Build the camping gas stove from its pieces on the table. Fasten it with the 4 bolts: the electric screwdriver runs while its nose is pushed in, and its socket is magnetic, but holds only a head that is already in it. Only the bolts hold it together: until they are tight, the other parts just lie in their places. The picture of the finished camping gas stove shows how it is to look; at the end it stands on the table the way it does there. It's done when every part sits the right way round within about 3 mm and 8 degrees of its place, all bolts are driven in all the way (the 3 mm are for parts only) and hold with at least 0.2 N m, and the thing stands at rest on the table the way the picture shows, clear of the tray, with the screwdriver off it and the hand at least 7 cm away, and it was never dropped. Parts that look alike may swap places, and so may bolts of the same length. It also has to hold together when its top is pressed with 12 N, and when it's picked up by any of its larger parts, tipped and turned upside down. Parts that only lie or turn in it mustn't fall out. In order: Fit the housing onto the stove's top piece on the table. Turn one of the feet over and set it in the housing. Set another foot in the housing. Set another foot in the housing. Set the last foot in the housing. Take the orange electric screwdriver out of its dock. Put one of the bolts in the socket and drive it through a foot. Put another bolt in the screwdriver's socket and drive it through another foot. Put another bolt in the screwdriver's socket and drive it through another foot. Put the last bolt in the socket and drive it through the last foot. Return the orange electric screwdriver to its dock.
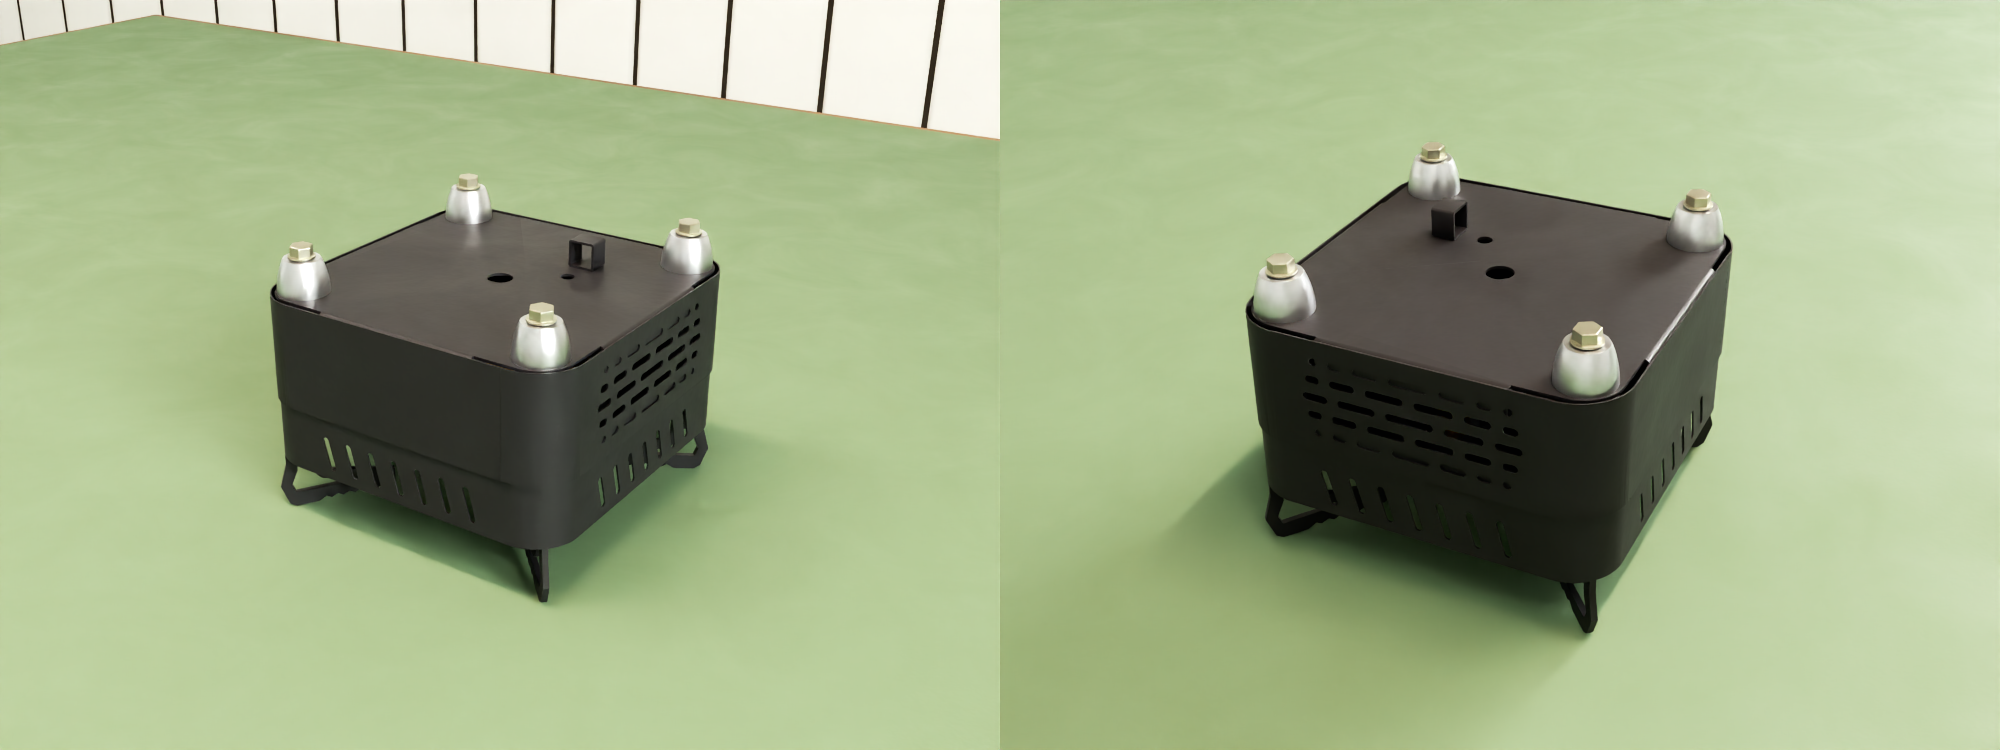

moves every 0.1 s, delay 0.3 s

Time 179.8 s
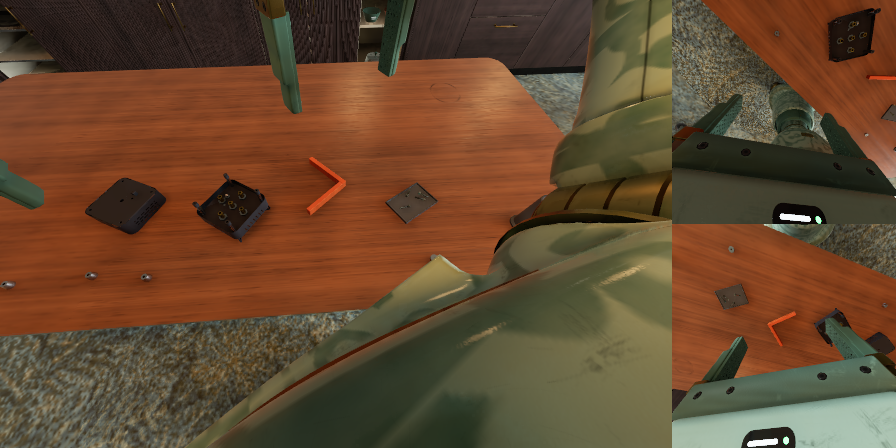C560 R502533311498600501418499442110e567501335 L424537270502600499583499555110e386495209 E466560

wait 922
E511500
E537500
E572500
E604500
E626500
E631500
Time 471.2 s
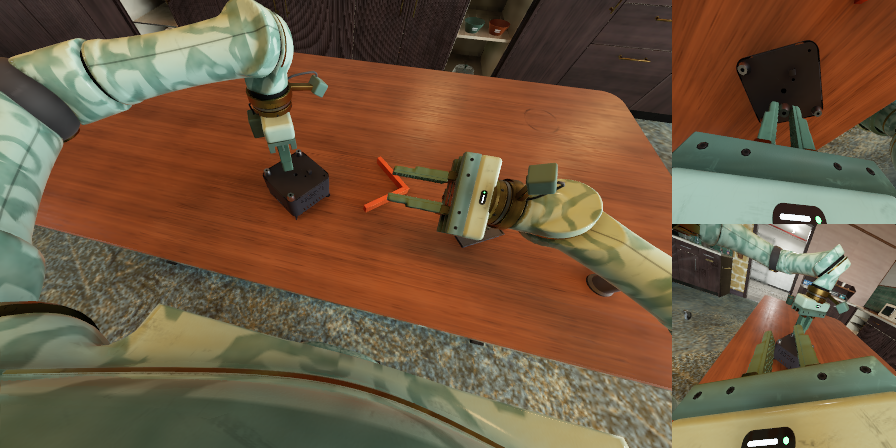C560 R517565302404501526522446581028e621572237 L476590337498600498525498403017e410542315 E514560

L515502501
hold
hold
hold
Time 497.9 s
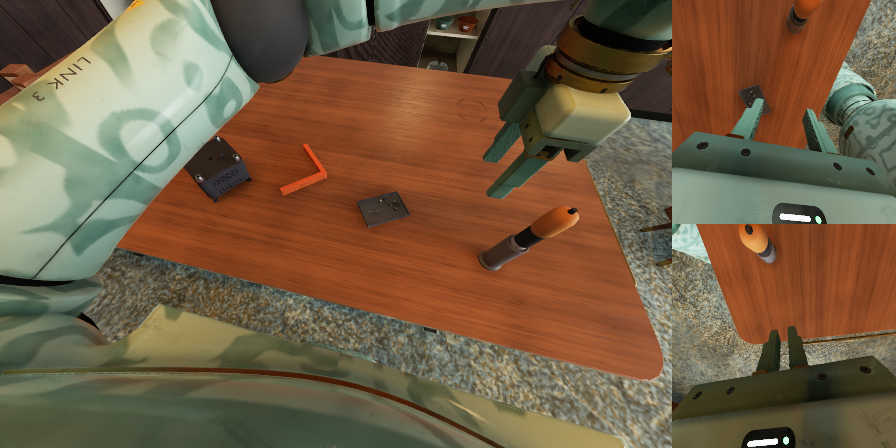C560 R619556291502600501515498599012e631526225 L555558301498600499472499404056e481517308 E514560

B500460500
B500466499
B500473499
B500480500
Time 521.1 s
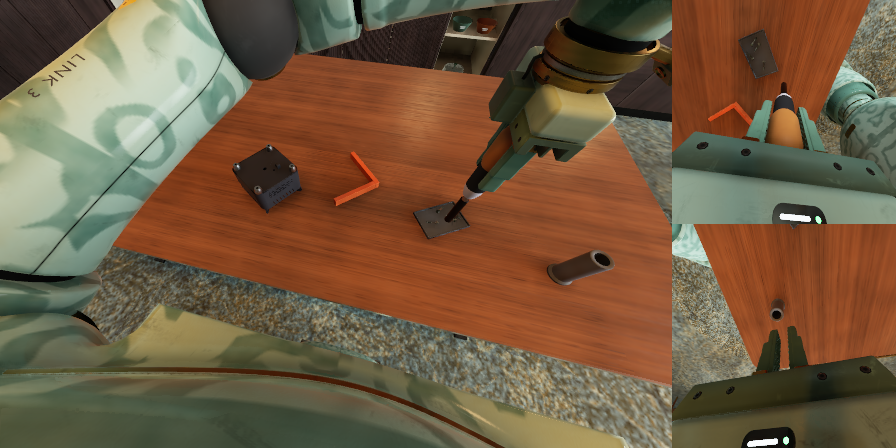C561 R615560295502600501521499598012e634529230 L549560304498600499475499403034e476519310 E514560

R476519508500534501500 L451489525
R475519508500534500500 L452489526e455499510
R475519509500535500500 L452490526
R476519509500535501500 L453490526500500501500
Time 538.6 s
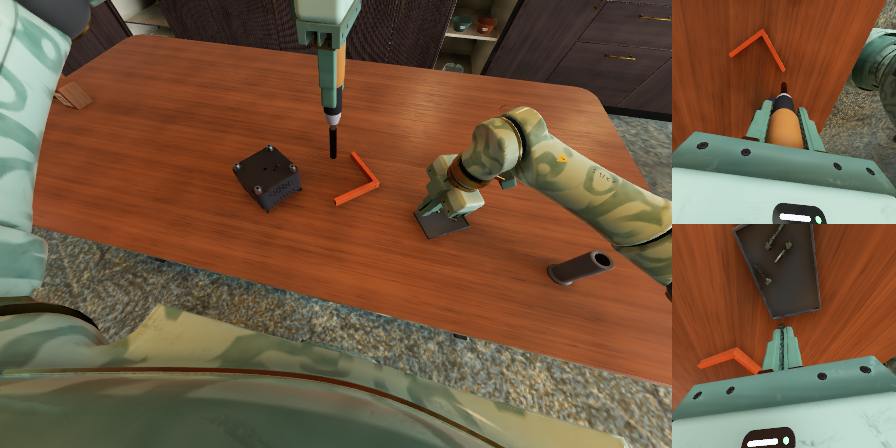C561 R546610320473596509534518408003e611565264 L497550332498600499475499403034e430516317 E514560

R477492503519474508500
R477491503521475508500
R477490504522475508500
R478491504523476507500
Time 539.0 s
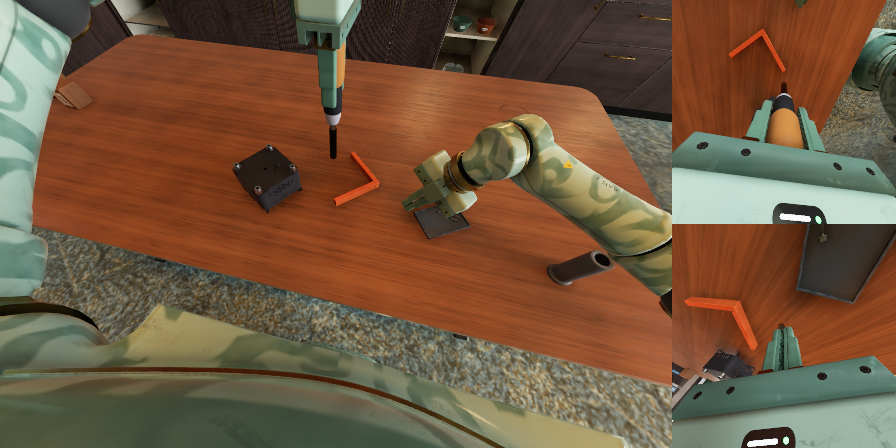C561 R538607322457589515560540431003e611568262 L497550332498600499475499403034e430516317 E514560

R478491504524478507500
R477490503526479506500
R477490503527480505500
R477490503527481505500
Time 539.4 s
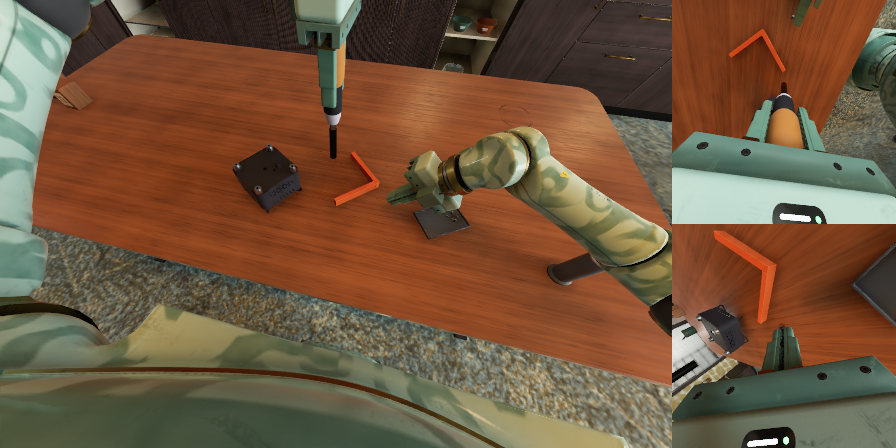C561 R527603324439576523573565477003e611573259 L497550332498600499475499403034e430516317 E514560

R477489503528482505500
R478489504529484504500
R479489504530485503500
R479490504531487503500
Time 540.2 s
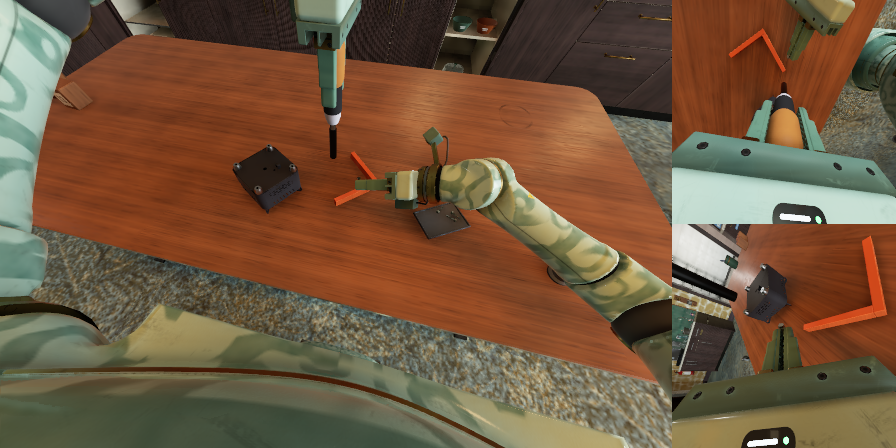C561 R508595328416541536554553566003e605583256 L497550332498600499475499403034e430516317 E514560

R482490502530494502500
R485492501525496501500
R490494501518498501500
R494497500510499501500
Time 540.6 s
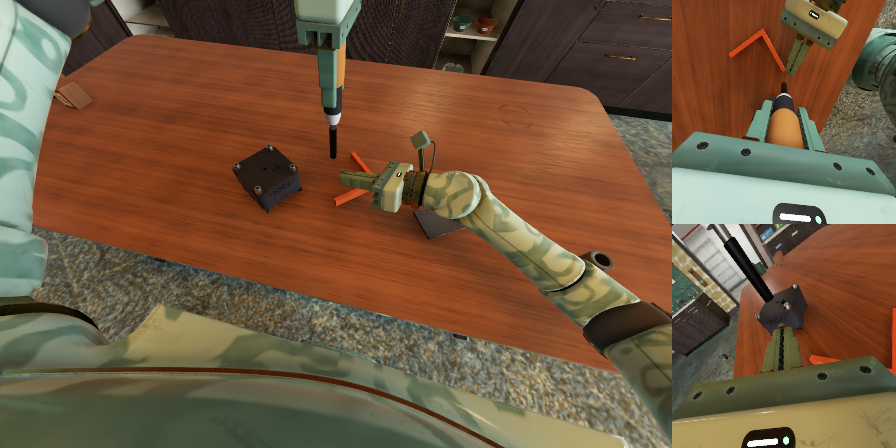C561 R500590329410521539543519588003e599589255 L497550332498600499475499403034e430516317 E514560

R498498500
hold
hold
hold
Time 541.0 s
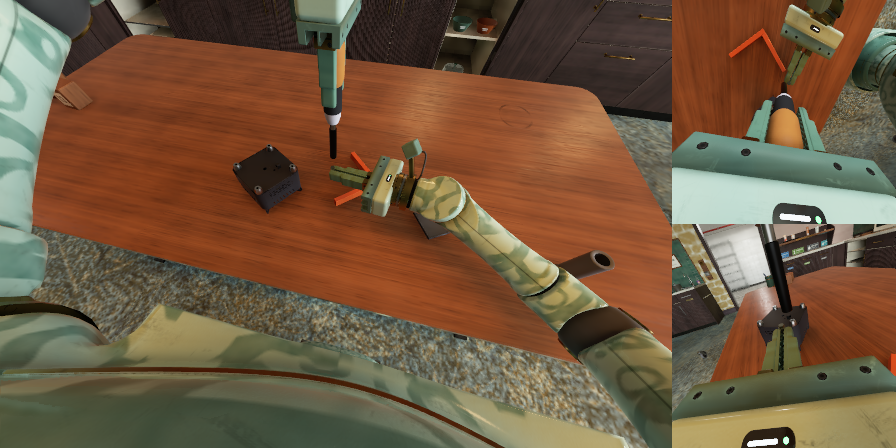C561 R496588329409510540540499592003e595592254 L497550332498600499475499403034e430516317 E514560

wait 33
L499502495
L497506489
L497508490
L498507495e498509502
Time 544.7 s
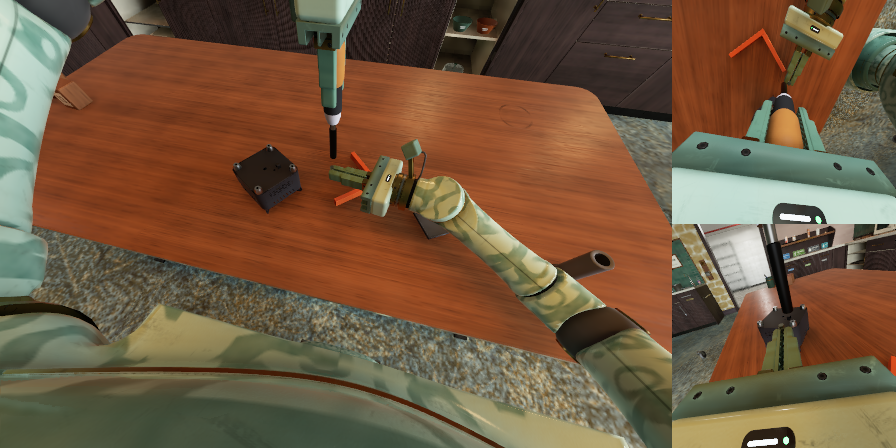C561 R496588330409510540540499592003e595592255 L497550332498600499475499403034e429516317 E514560

L500506498
L500505499
L500505499
L499507498
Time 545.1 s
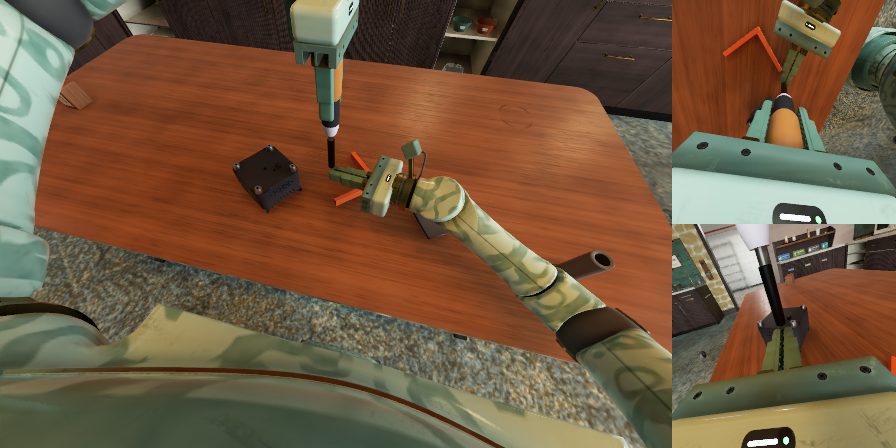C561 R496588330409511540540499592003e595592255 L496554329498600499475499403034e428519318 E514560

L499506499
hold
L500500499
L500496498
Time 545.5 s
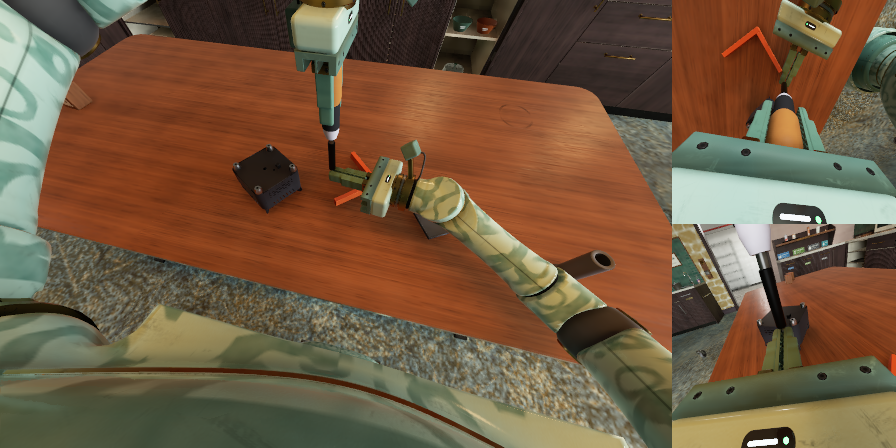C561 R496589329409511540540499592003e595592255 L496555329498600500475499403034e428520318 E514560

L500496499
hold
hold
hold
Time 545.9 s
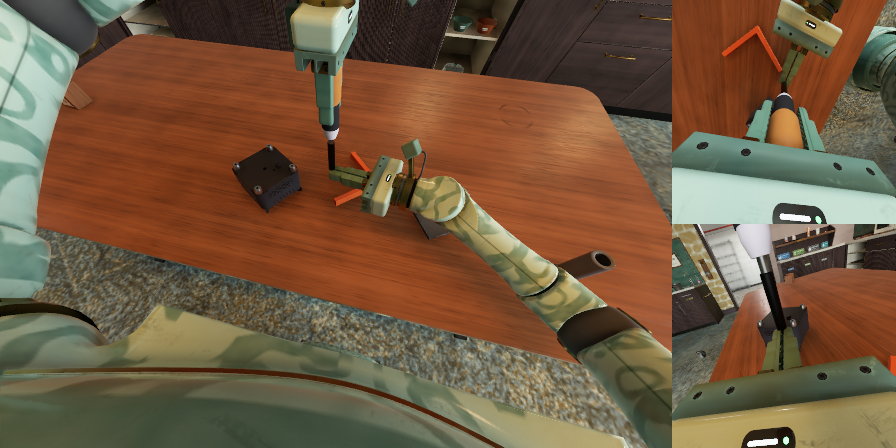C561 R496588329409511540540499592003e595592255 L496554329498600500475499403034e428520318 E514560

hold
hold
hold
hold
L500498499
hold
hold
L500498499
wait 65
R499500499500500499515
hold
hold
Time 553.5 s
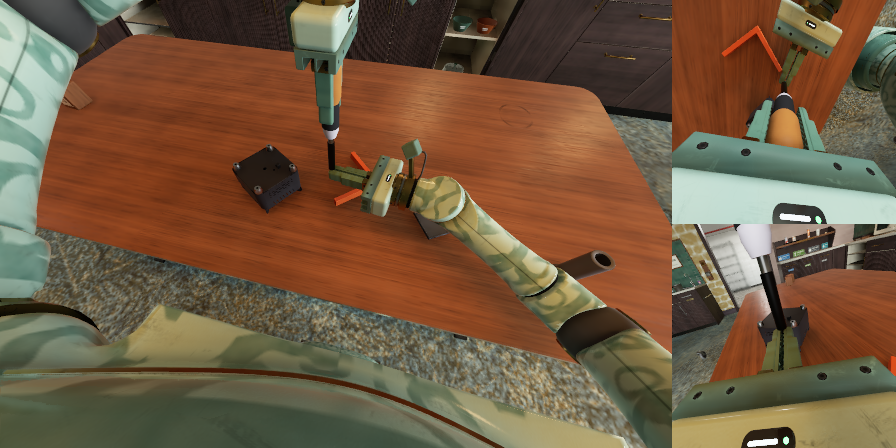C561 R496588329409510540540499592003e595592254 L496554329498600500475499403034e428519318 E514560

R500499500
L498498500
L491498503
L481499509
L470501517
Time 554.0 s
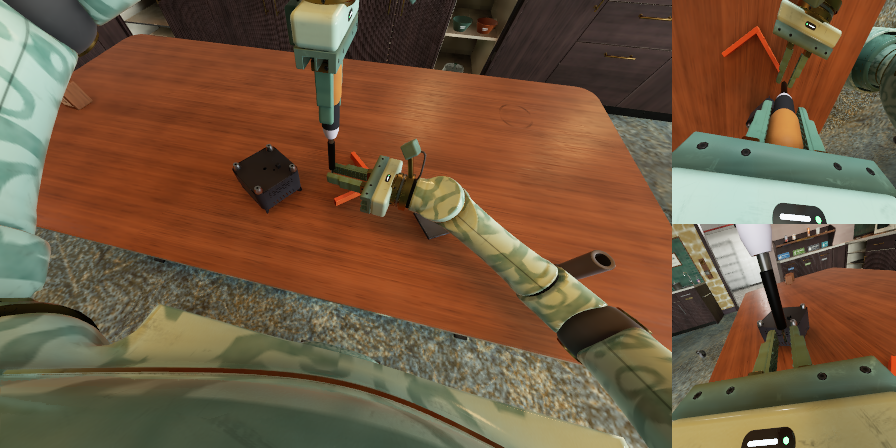C561 R496588329409511540540499592018e595592255 L496554329498600499475499403034e428519318 E514560

L464502522
L461502525
R498499500500500500503 L465503522
R491499501500501499500 L476507514
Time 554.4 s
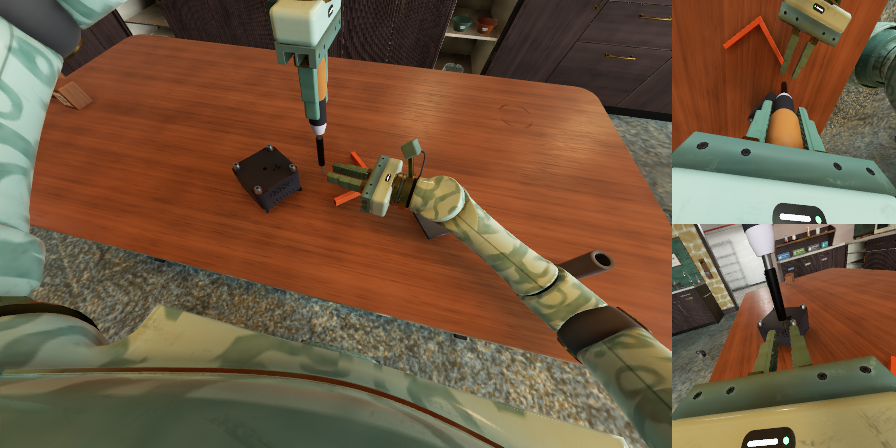C561 R496588329409511540540499592018e595592255 L487555334498600499475499403034e418521316 E514560

R481500502499501496493 L489509506
R469500504497502494500 L497506502
R460501507496502492496
R453501507496503491500
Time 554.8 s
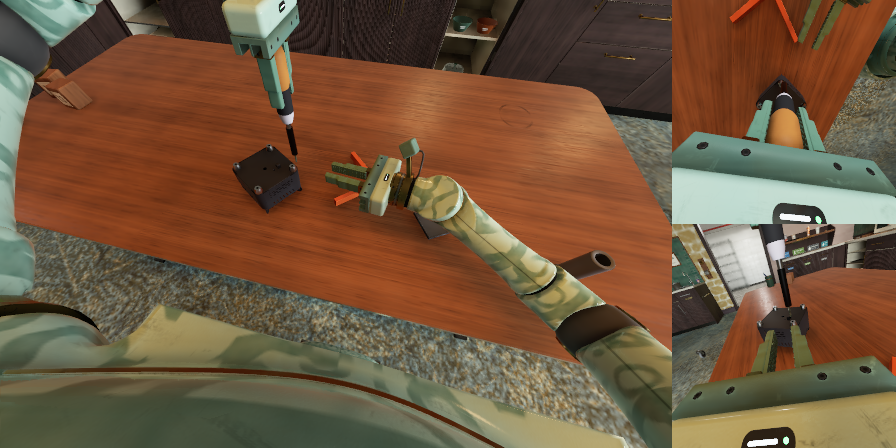C561 R494588330409511540541499591021e595591256 L475557341498600499475499403034e412524314 E514560

R453503507496503491500
R459508507496503493500
R468514507497502495500
R478519506
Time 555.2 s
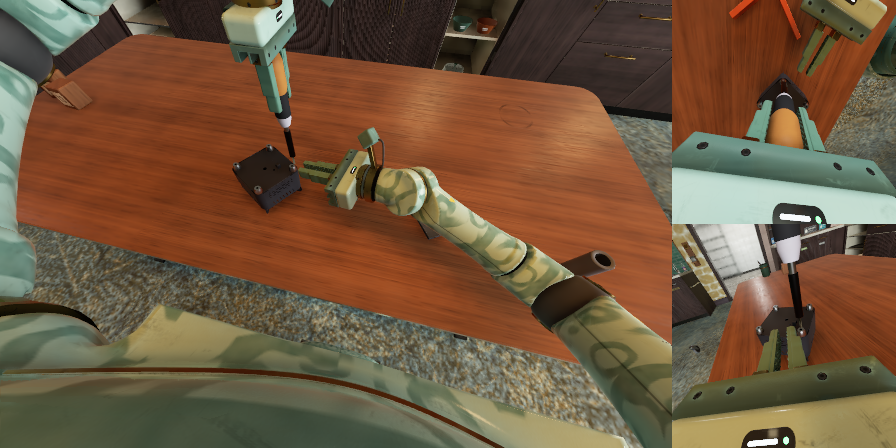C561 R478589332412523542543499590010e584589266 L474559342498600499475499403034e411526314 E514560

R487519505500501499503
R494515502
R498510500500500500496
R500508499
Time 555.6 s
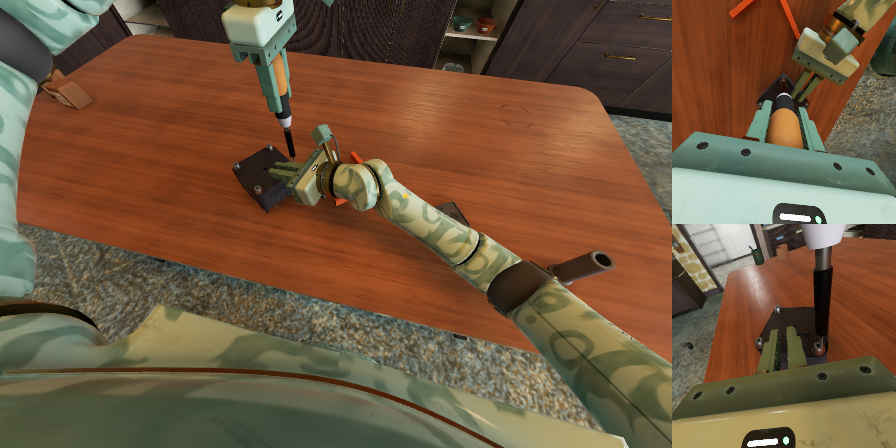C561 R464594335415530543545499589010e570589270 L474559342498600499475499403034e411526314 E514560

R500506500
R500505500500500499500
hold
hold
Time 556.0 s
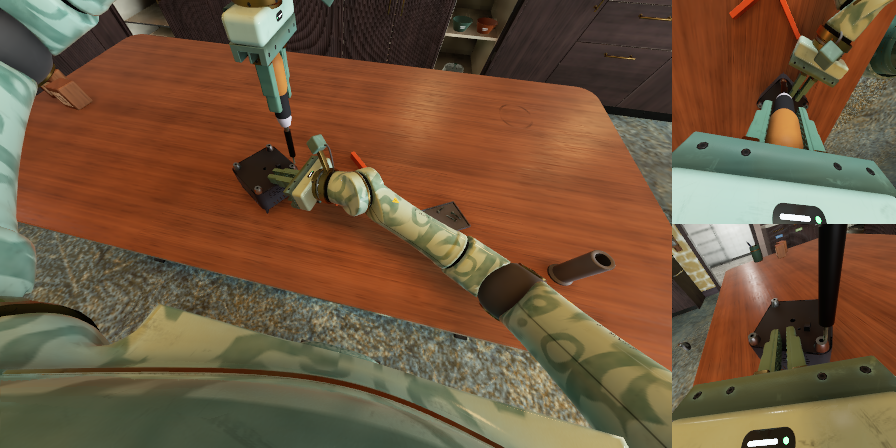C561 R462598336415530543545499589009e568591270 L474559342498600499475499403034e411526314 E514560

hold
hold
hold
hold
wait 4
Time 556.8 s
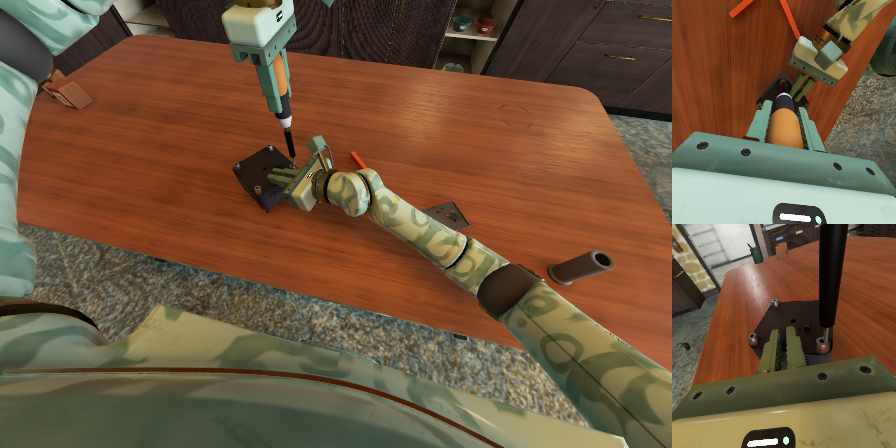C561 R462598336415529544545498589009e568591270 L474559342498600499475499403034e411526315 E514560

hold
hold
hold
hold
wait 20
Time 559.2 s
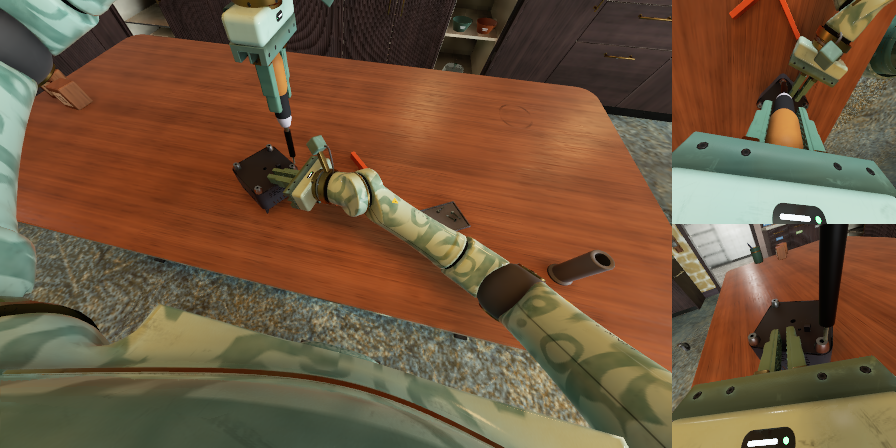C561 R462598336415529544545498589009e568591270 L474559342498600499475499403034e411526315 E514560

hold
hold
hold
hold
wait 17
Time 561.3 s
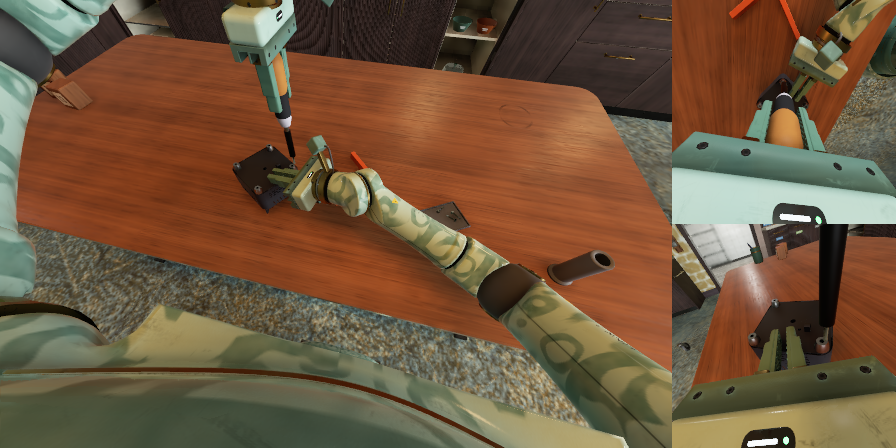C561 R462598336415529544545498589009e568591270 L474559342498600499475499403034e411526315 E514560

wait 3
L498500500e499505500
L496501501
L495501502
R501505499 L495502502
L497504501
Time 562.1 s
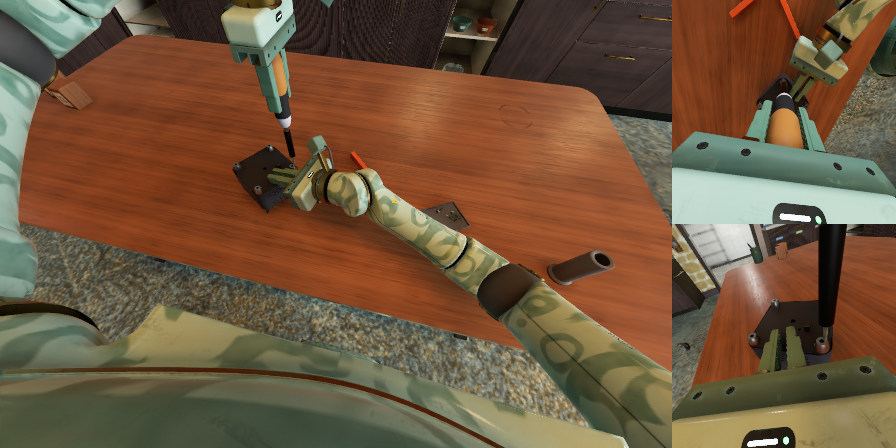C561 R462599336415529544545498589009e568591270 L474559342498600499475499403034e411527315 E514560

L498505500
L500505500
L500504500
L500504500
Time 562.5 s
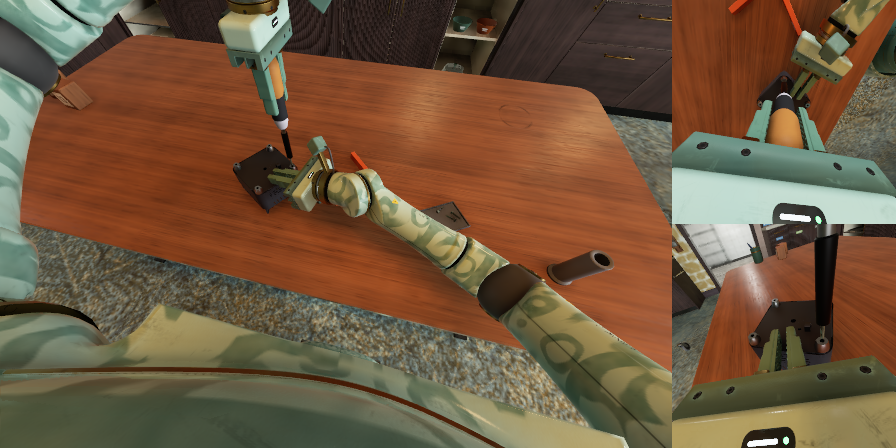C561 R462599336415529544545498589009e568591270 L472561343498600499475499403034e410528314 E514560

L499504500
L499504500
L500503499
L500502499
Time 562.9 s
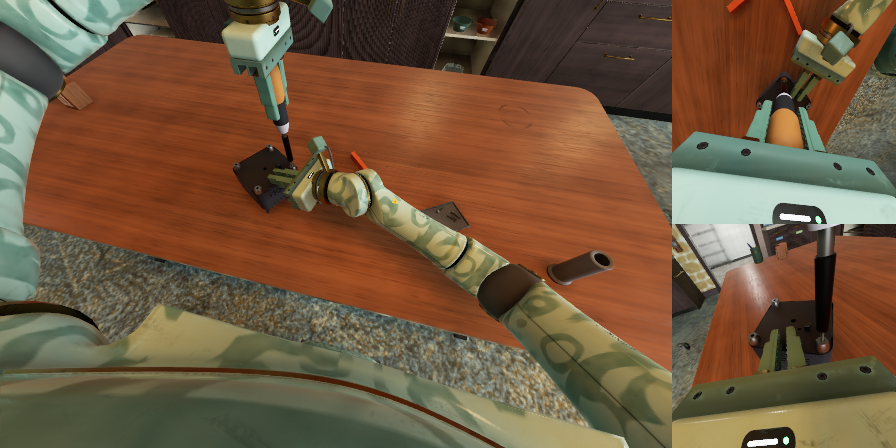C561 R462599336415529544545498589009e568591270 L472563343498600499475499403034e410530314 E514560

L500502500
L500502500
hold
hold
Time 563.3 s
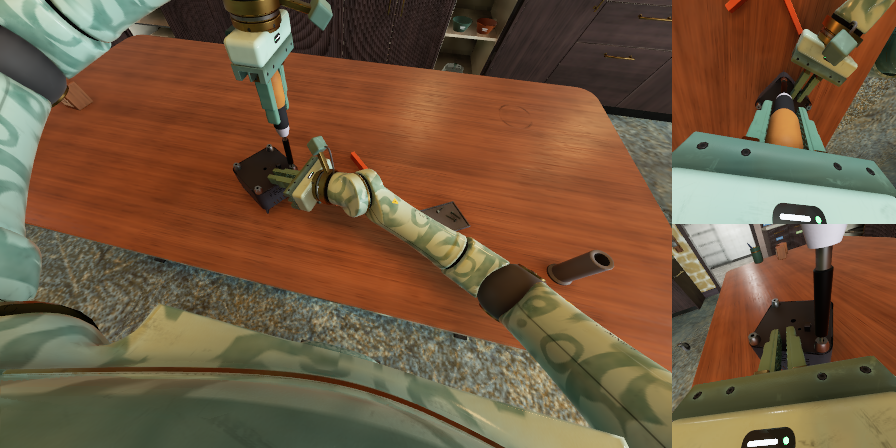C561 R462599336415529544545498589009e568591270 L472565343498600499475499403034e409531314 E514560

L500499500
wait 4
L500500500
L500503500
L500505500
L500506500
L500505500
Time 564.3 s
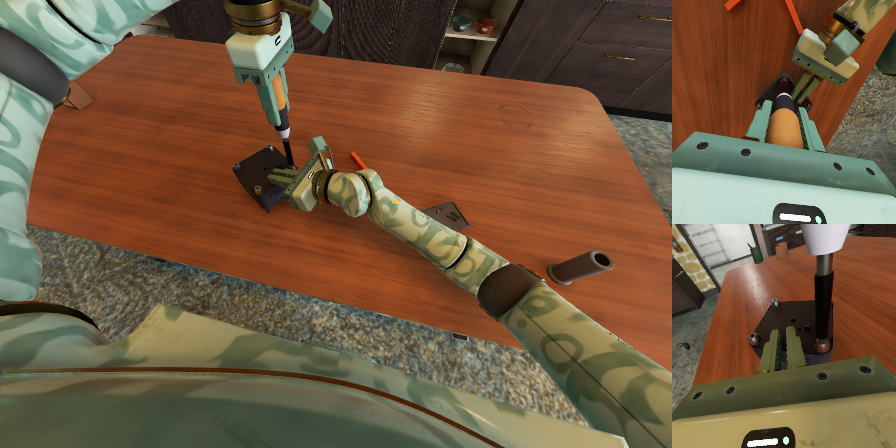C561 R462599336415529544545498589009e568591270 L472566343498600499475499403034e409532314 E514560

hold
L500504500
L500505500500500500500
hold
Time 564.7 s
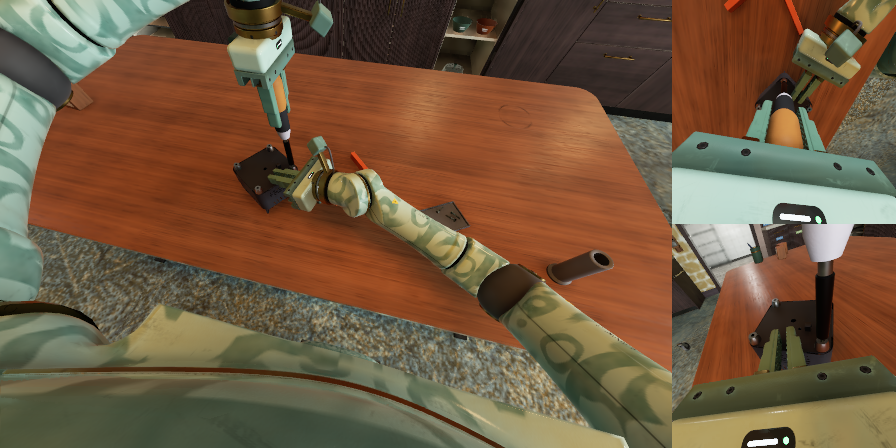C561 R462599336415529544545498589009e568591270 L472567343498600500475499403034e409533315 E514560

hold
hold
L499505500
hold
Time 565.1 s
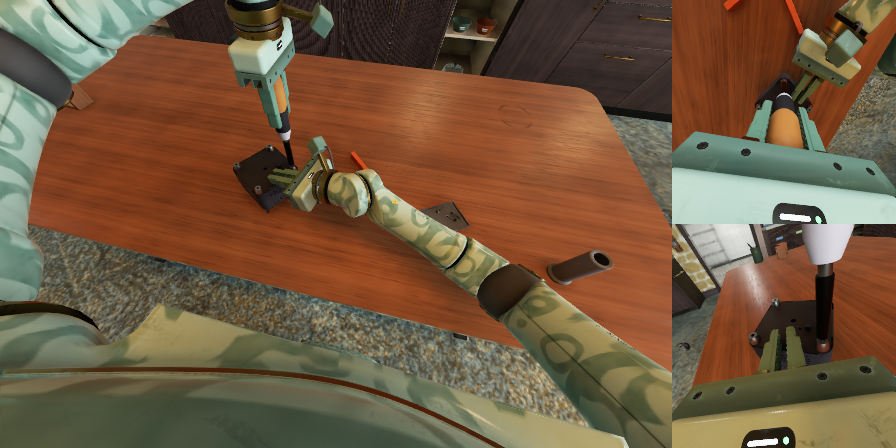C561 R462599336415529544545498589009e568591270 L472567343498600500475499403034e409533315 E514560

hold
hold
hold
hold
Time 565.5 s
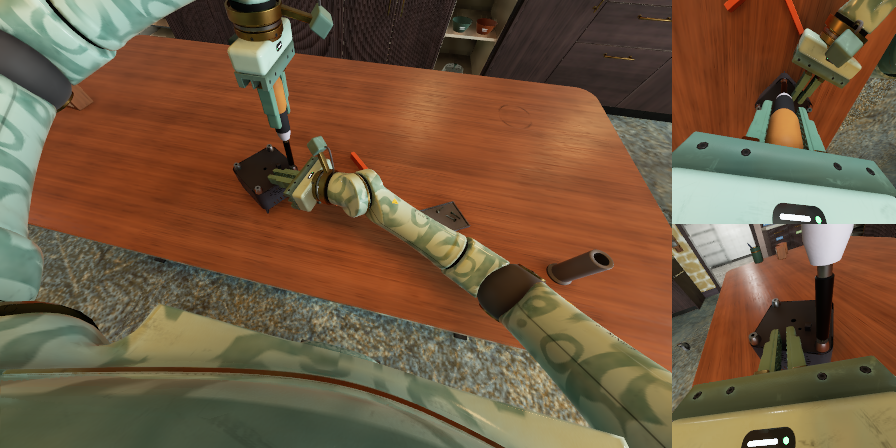C561 R462599336415529544545498589009e568591270 L472567343498600500475500403034e409533315 E514560

L500505500
hold
hold
hold
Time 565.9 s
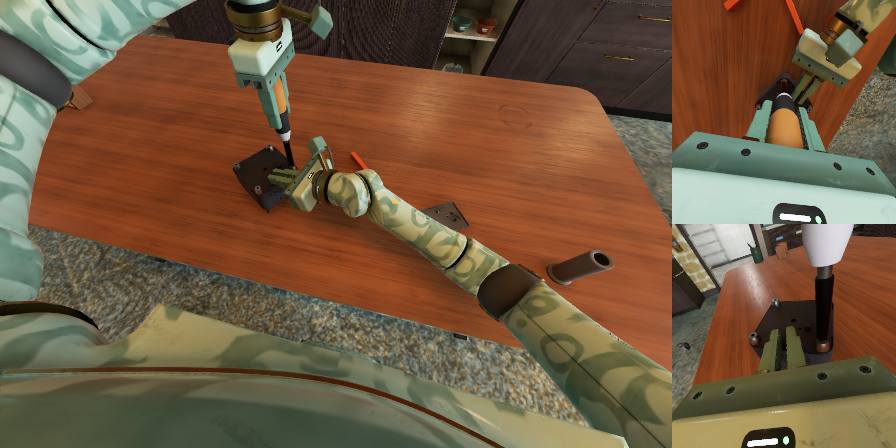C561 R462599336415529544545498589009e568591270 L472567343498600500475499403034e409533315 E514560

L499505501
hold
hold
hold
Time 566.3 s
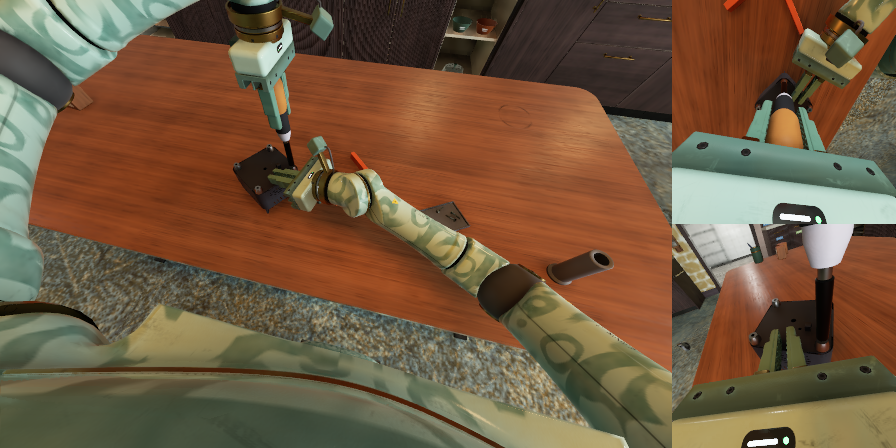C561 R462599336415529544545498589009e568591270 L472567343498600500475499403034e409533315 E514560

L500505500
hold
hold
hold
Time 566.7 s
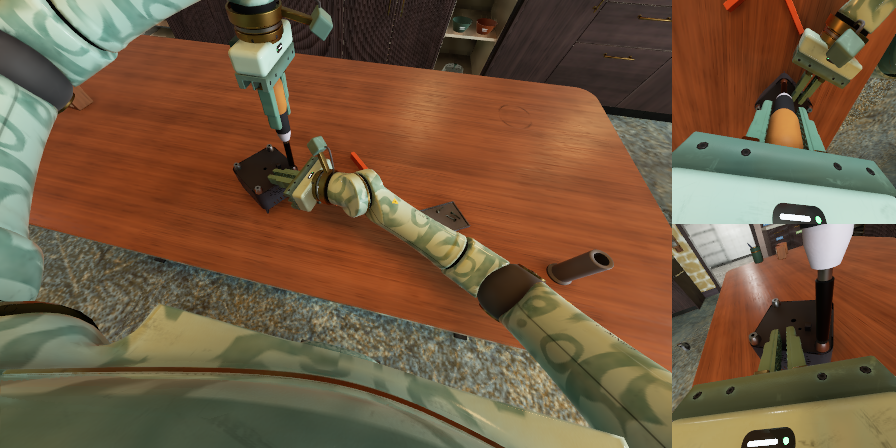C561 R462599336415529544545498589009e568591270 L472568343498600500475499403034e409533315 E514560

L499505500
hold
hold
hold
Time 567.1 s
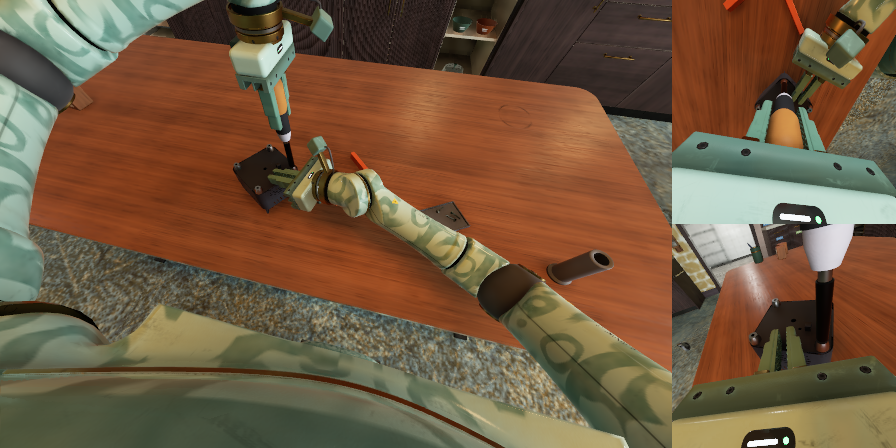C561 R462599336415529544545498589009e568591270 L472568343498600500475499403034e409533315 E514560

L500505501
hold
L500505500
L499505500
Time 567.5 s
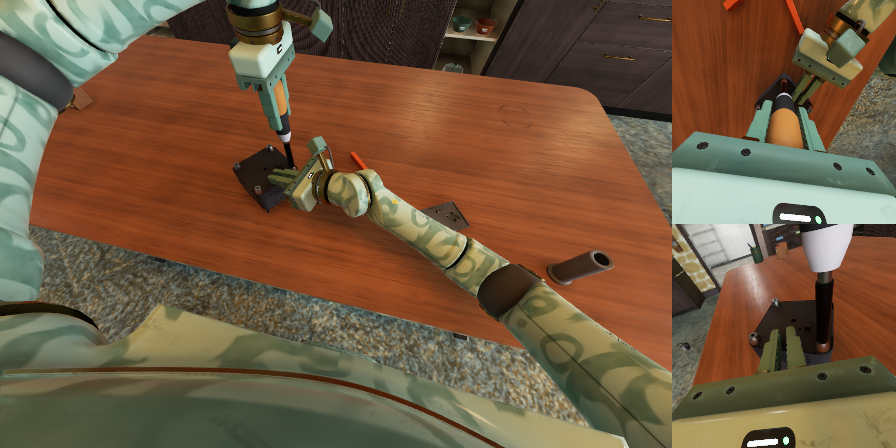C561 R462599336415529544545498589009e568591270 L472568343498600500475499403034e409534315 E514560

hold
hold
L500505500
hold
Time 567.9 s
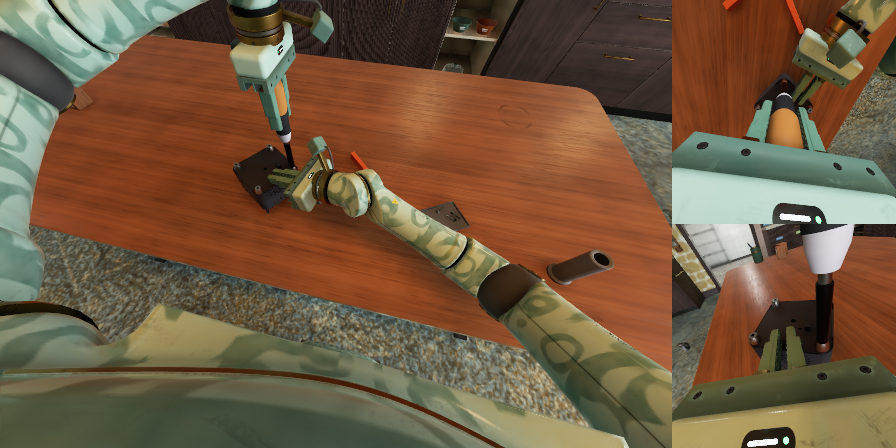C561 R462599336415529544545498589009e568591270 L472568343498600500475499403034e409534315 E514560

L500505500
L499505501
hold
L499505500
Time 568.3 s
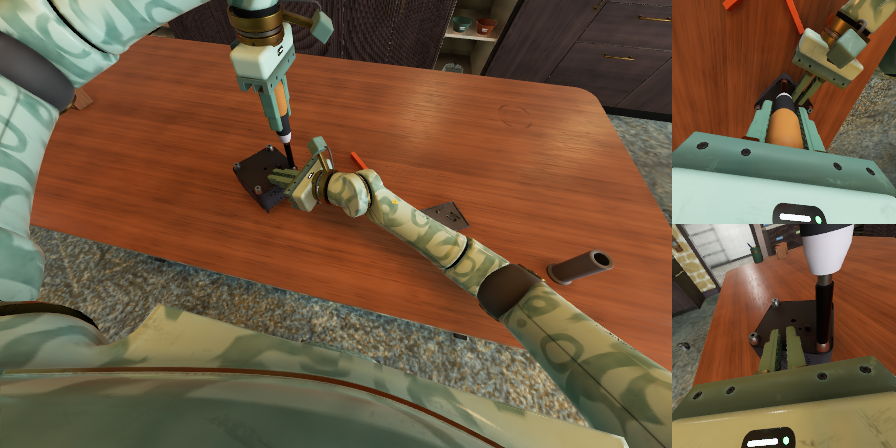C561 R462599336415529544545498589009e568591270 L472568343498600500475499403034e409534315 E514560

hold
L499506500
hold
hold
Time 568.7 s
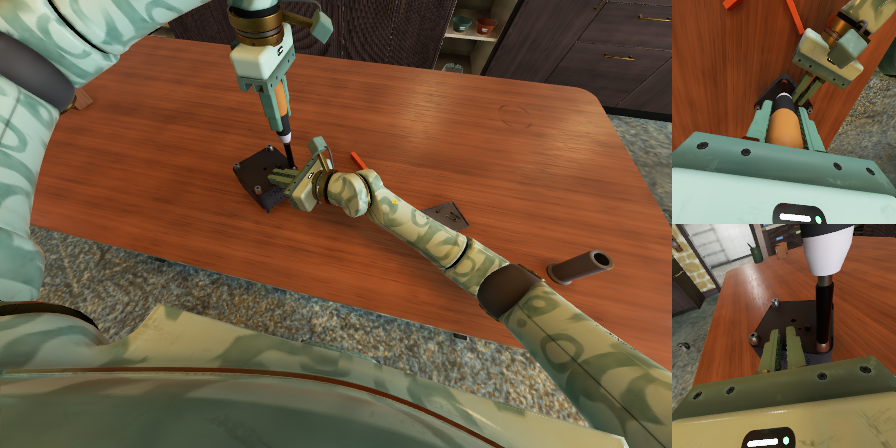C561 R462599336415529544545498589009e568591270 L472568343498600500476499403034e409534315 E514560

hold
hold
hold
hold
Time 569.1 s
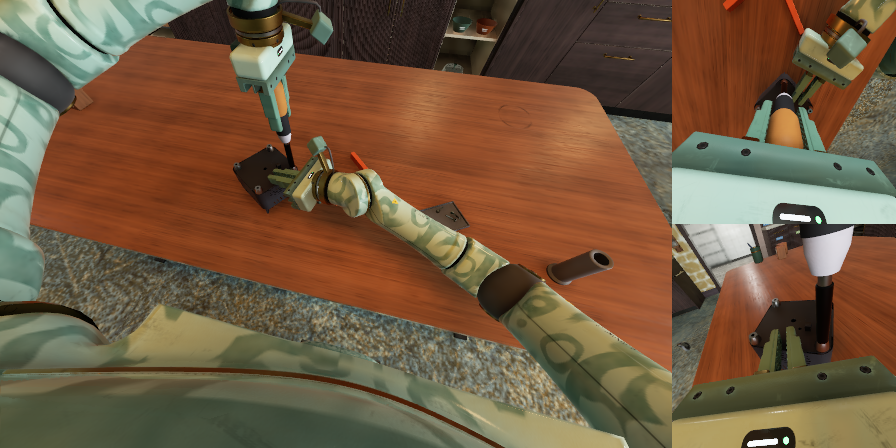C561 R462599336415529544545498589009e568591270 L472568343498600500475500403034e409534315 E514560

Le493460493
hold
hold
hold
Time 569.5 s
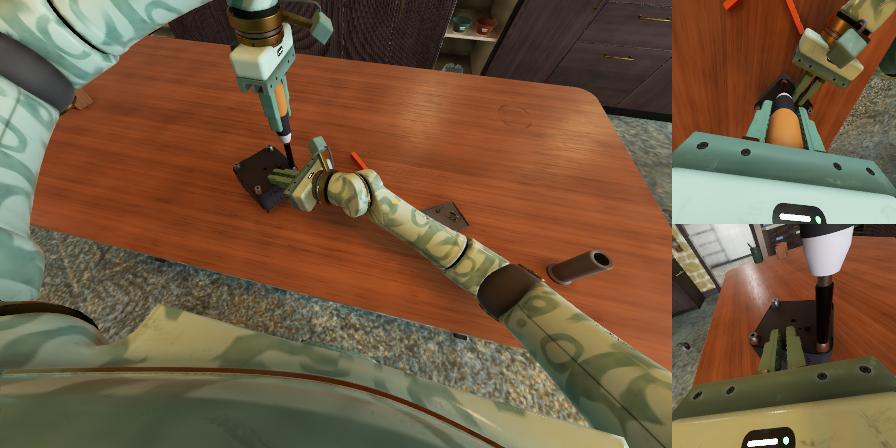C561 R462599336415529544545498589009e568591270 L472568343498600500475500403034e408528314 E514560

L499506501
hold
hold
hold
